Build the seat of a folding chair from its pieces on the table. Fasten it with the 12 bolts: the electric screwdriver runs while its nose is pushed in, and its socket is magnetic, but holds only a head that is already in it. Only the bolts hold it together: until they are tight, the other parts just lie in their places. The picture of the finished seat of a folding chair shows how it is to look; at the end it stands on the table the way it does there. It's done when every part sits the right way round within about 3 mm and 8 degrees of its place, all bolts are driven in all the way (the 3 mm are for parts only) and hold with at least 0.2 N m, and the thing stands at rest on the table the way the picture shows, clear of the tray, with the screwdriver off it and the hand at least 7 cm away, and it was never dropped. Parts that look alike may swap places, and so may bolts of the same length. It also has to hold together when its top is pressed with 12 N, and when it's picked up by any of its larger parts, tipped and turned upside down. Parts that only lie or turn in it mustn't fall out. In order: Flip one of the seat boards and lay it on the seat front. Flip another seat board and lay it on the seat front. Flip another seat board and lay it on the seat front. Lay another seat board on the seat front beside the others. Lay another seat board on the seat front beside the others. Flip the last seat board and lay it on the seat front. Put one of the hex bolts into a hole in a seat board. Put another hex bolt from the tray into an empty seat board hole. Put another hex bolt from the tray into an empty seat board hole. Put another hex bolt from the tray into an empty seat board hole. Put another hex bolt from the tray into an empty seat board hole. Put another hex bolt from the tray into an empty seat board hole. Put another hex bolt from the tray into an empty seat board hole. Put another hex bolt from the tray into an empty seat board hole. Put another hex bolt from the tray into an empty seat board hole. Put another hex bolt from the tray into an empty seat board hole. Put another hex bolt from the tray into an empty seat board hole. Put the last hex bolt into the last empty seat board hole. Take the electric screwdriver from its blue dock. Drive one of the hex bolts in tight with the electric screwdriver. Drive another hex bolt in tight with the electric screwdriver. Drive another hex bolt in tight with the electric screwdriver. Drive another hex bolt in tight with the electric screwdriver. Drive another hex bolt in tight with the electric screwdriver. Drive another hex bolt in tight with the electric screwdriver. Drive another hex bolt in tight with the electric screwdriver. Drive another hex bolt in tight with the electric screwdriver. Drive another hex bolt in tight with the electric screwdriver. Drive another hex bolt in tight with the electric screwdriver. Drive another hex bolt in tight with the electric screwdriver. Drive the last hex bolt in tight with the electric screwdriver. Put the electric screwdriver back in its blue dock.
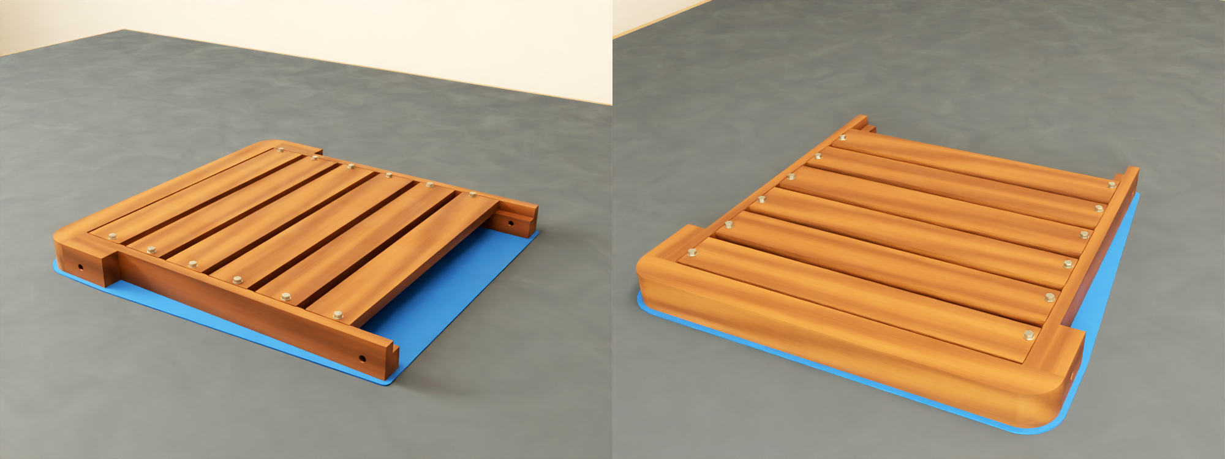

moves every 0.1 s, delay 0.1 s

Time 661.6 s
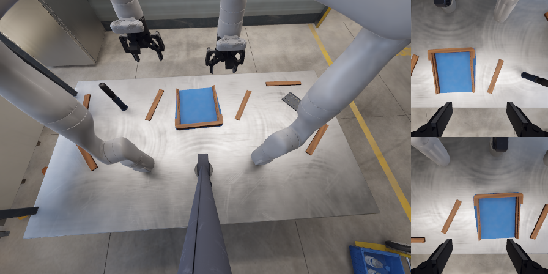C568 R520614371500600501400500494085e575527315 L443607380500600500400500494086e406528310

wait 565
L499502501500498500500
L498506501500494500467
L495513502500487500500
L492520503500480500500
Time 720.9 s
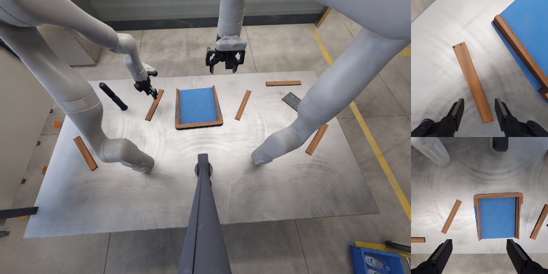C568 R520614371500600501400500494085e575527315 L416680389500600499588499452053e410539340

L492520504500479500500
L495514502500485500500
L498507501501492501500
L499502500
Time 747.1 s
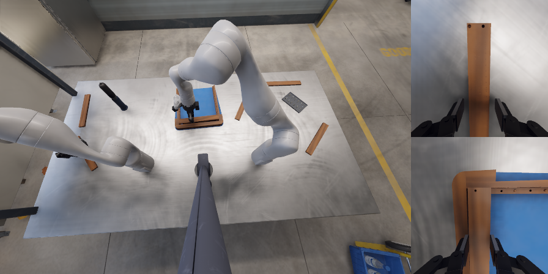C568 R480692357505599486490515598034e509557324 L322698305501600500575500566053e353547299

R500501500500500502500
R500501500500500502500 L500500500501500500470
R500502500
R500502500500500501500
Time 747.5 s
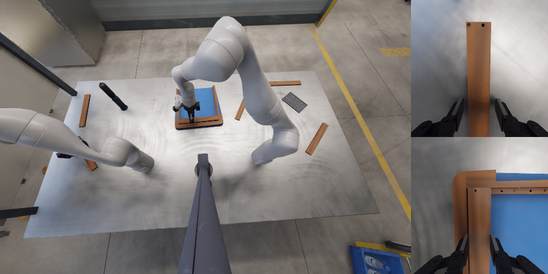C568 R480693357502599486490515598034e510557325 L322698305501600500575499566049e353547299

R501502500
Re498501497
hold
hold
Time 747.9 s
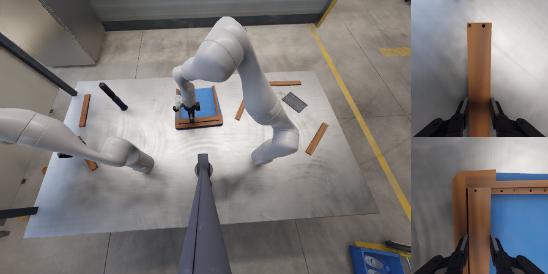C568 R480693357502599486490514598034e510557324 L322698305501600500575499566034e353547299

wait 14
R501501499500501500500
hold
hold
hold
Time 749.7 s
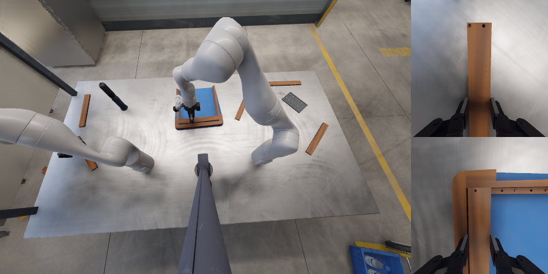C568 R480693357502599486490514598034e510557324 L322698305501600500575499566034e353547299

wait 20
R500501500500500500515
R500501500500500500508 L500495500
L501487500
L504477502499499499500
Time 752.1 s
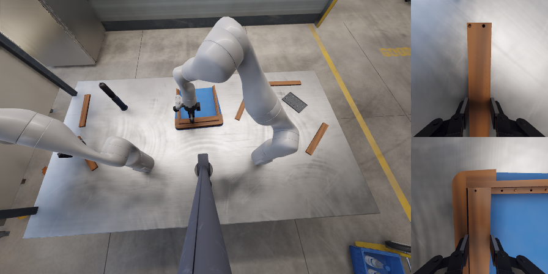C568 R481693357502599486490514598041e510557324 L322697305501600501575499566034e355545298

R499498500 L510471505499498497500
R499493500 L521472511499496494500
R500487500 L533477515499495490500e520489503
R501476501500500503500 L542480519499494488500
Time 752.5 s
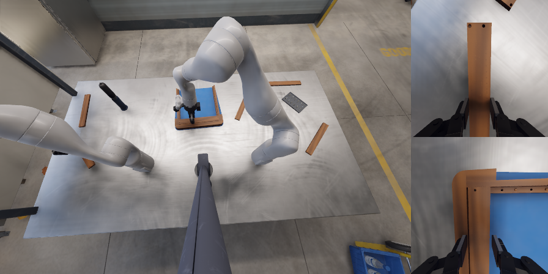C568 R481692357502599486490514598042e510556324 L326687307505600500573497569034e363540299

R502466503500500506514 L546480520499493487500
R506460509500501513500 L547482521499493487500
R510462512500502519500 L546484521499493487500
R512464515500503521500 L542486520499494488500
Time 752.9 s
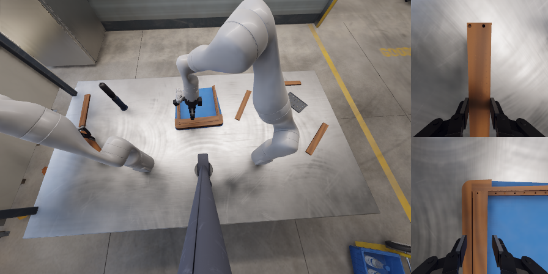C568 R483677359488598486489513599058e528543324 L347677316524597500563485576034e372536302

R511467512500502520500e559475514 L536487518499495489500
R511469512500502519500e559481515 L533488516500495490500
R510469512500502519500 L532488515500495490500
R510470511499502519500e549490510 L532488514499496491500
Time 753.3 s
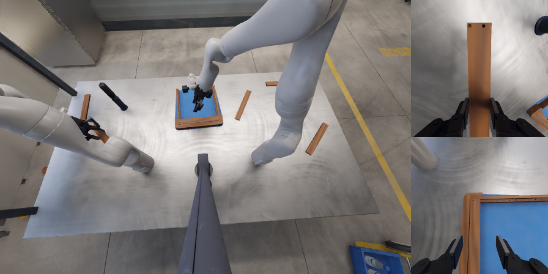C568 R487663365460591488489509599056e552534329 L363672324538593501554477581034e375535304

R510471512499502519500e546493511 L530488514499496491500
R510470513499502519500e541496510 L530488514499495491500
R510469512499501519500e537498509 L531488514499495491500
R510469512499501520500e535500510 L531488515499495491500
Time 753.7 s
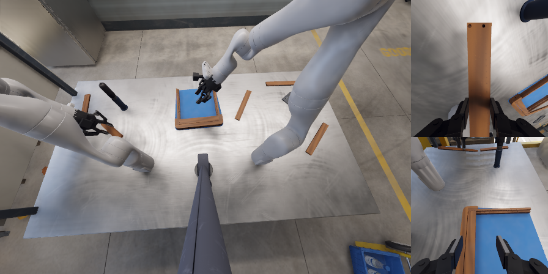C568 R491652369439579489490506599056e566532332 L374667329548588502546473584034e377534305

R511468513499502521500 L533487516499496490500
R512466514499502522500 L537485517498496490500
R513462515499502524500 L541484519497495489500
R514459516498501527500 L545482521497494488500
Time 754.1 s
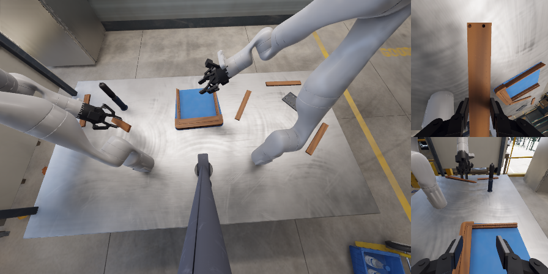C568 R496638374419558491491503600056e578532334 L389661336559581503537470588034e379534306

R515456517498501529500 L548481522497494487500
R516455519499502530500 L549480522496495486500
R515458518499502528500 L548481522496495486500
R512468514499501521500 L548481522495495486500
